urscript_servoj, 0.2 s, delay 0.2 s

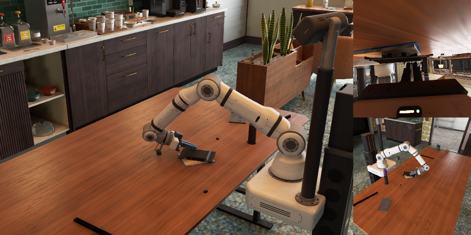R joints -18 56 81 -24 105 -17, 512 53 41, -67 -62 -40, 68 -73 0, 6. Torso joints 380. Base. Camera -446 1516 930, 54 -75 -39, -81 -58 0
servoj([-0.3092, 0.9842, 1.4206, -0.4156, 1.8292, -0.2995])
rq_move(241)
set_torso([0.380])
set_base([0.000, 0.000, 0.0000])

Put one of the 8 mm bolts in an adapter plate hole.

servoj([-0.3105, 0.9862, 1.4183, -0.4144, 1.8300, -0.2990])
rq_move(206)
